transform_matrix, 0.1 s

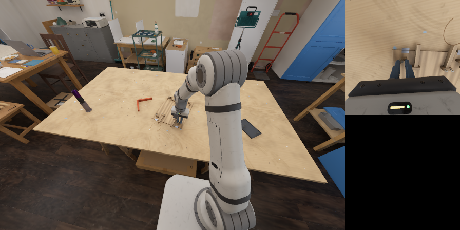R 515 209 40, 0 1 -100, 11 99 1, 13. Base. Head 10 48. Camera 1 164 675, 66 12 -74, 18 -98 0
matrix: -0.994 0.107 0.004 0.515 0.107 0.994 0.006 0.209 -0.004 0.006 -1.000 0.040; gripper: 0.013
base: 0.000 0.000 0.000
head: 0.182 0.836

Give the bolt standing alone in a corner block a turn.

matrix: -0.998 -0.066 0.003 0.515 -0.066 0.998 0.006 0.210 -0.003 0.006 -1.000 0.040
